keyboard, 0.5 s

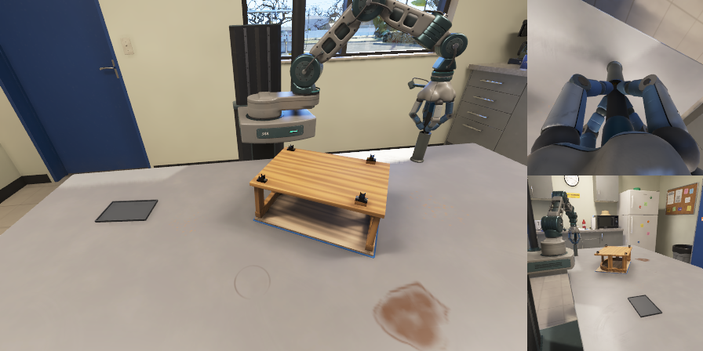R 591 309 847, 3 100 -1, 96 -3 -29, 17, tips 0 -18 155, 18 0 155, 0 18 155, -17 0 155. Base. Camera 448, -2 51 86, 100 4 0

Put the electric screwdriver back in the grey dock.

> d2 f11 s1 x15
